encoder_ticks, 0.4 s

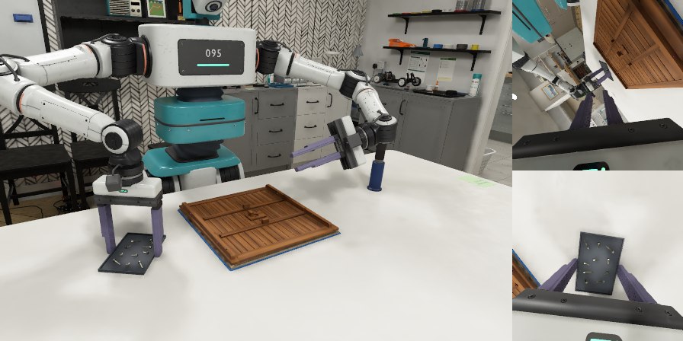R joints 76 64 -98 110 -103 73 83, 401 -309 12, 0 0 -100, -57 -82 0, 96. L joints 69 50 -86 81 -22 66 -35, 460 86 179, -18 -95 -26, 47 16 -87, 25. Torso joints 338. Base. Camera 1107 -431 457, -80 49 -35, 51 86 3
2916,2777,931,3304,875,2880,2998,96,2830,2622,1068,2974,1794,2798,1653,25,338,0,0,2048

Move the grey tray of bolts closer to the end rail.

2924,2783,939,3313,884,2893,2998,112,2919,2673,1041,3027,1681,2829,1702,25,338,0,0,2048
